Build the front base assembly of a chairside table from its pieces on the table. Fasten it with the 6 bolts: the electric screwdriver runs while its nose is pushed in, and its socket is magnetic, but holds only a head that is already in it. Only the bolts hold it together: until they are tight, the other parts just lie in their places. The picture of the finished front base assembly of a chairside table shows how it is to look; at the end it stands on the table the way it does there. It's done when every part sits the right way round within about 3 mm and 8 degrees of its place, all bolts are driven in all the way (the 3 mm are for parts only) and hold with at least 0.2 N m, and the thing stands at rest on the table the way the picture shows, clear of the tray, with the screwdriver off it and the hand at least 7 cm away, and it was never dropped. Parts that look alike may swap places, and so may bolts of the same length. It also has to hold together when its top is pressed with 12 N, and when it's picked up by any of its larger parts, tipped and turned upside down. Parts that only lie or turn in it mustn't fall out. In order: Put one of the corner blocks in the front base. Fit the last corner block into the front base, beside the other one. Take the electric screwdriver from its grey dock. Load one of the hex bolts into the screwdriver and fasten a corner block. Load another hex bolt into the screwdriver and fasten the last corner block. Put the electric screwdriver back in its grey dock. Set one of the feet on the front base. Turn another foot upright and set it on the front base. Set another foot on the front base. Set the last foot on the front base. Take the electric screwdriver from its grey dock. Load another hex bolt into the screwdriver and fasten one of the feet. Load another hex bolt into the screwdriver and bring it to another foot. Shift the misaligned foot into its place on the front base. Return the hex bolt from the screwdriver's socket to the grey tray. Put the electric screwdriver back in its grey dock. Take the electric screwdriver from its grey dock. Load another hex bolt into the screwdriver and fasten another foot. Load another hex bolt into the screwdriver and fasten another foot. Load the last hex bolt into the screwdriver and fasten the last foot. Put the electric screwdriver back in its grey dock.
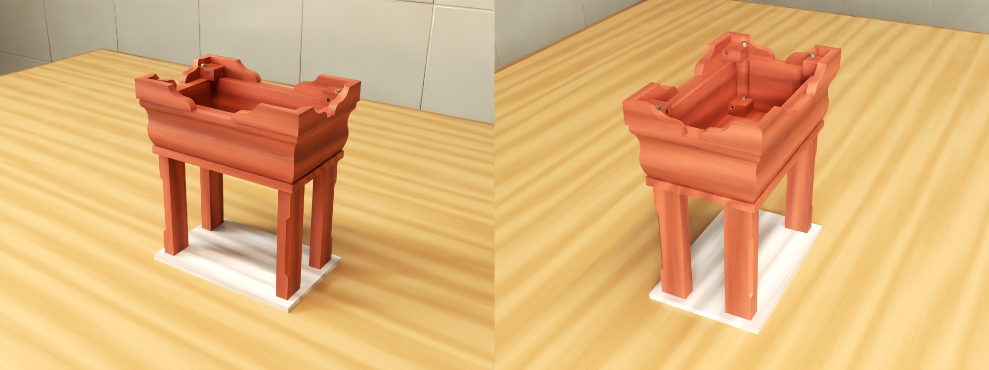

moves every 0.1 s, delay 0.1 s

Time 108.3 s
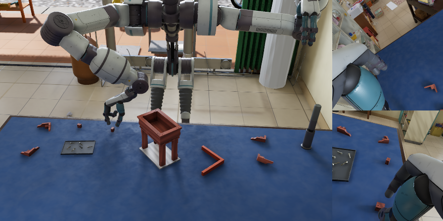C533 R431751602488595473406497534012t521534653i523581655m509554593e381631609 L635625581501600500508499600119t521514652i530370654m506370654e676651676

R498513496
R499508498
hold
R500501500
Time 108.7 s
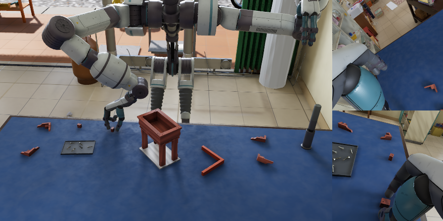C533 R431754600488595473406497534012t521535653i523581655m509554593e381633608 L635625581501600500508499600119t521514652i530370654m506370654e676651676

Rt500502500i500498500
Rt500506500i501494500
Ri501494500
Rt500506500i501494500
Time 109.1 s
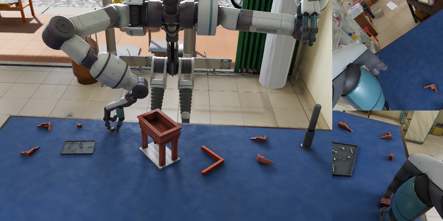C533 R431754601488595473406498534007t522538654i524576655m509554593e381634608 L635625581501600500508499600119t521514652i530370654m506370654e676651676

Rt500506500i501494500
Rt500506500i501494500
Rt500507500i501494500
Rt500504499i500497499
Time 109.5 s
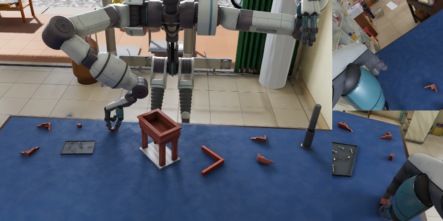C533 R431754601488595473406498534001t522542654i525572656m509554593e381634609 L635625581501600500508499600119t521514652i530370654m506370654e676651676

Rt500507497i501494497m500500498
Rt500510496i501490496m500499496
hold
Rm500500496
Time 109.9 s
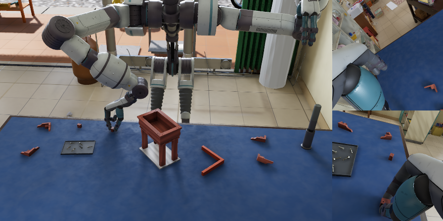C533 R431755601488595473406498534000t521543653i524571655m509553590e381634608 L635625581501600501508499600119t521514652i530370654m506370654e676651676

R500499500m500500496
R500493500m500500496
R500486500m500500496
R500482500i502490497m500500496
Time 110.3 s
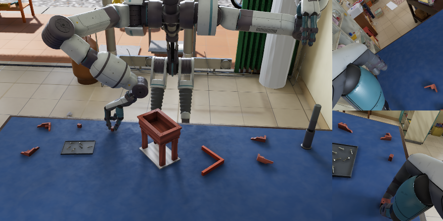C533 R431752600488595473406498534000t521544653i524571655m509554585e380632609 L635625581501600501508499600119t521514652i530370654m506370654e676651676

R500482500m500500496e497484504
R500487500m500500496
Rt502509498m500501497
R500501501501500500500
